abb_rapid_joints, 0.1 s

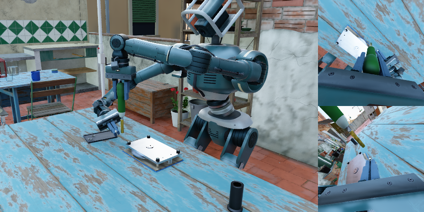R joints 49 50 -66 84 -36 48 -69, 512 -129 94, 17 94 -29, 89 -27 -36, 3. L joints 102 -5 -85 52 -84 101 -92, 523 -58 273, 1 1 -100, 49 -87 0, 34. Torso joints 341. Base. Camera 1112 856 567, -62 -72 -30, -76 65 1
T_ROB_R: MoveAbsJ [49.0,50.4,-66.5,83.5,-35.6,48.1,-69.3], vmax, fine, tool0;
T_ROB_R: g_MoveTo 2.8;
T_ROB_L: MoveAbsJ [102.1,-5.4,-84.5,51.7,-83.8,100.7,-92.3], vmax, fine, tool0;
T_ROB_L: g_MoveTo 34.0;
Set_torso [341.3];
Set_base [0.0,0.0,0.0];

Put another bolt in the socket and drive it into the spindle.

T_ROB_R: MoveAbsJ [42.8,45.6,-58.9,81.2,-34.3,49.8,-89.7], vmax, fine, tool0;
T_ROB_R: g_MoveTo 0.0;
T_ROB_L: MoveAbsJ [102.2,-5.3,-84.5,51.8,-83.7,100.8,-92.2], vmax, fine, tool0;
T_ROB_L: g_MoveTo 0.0;
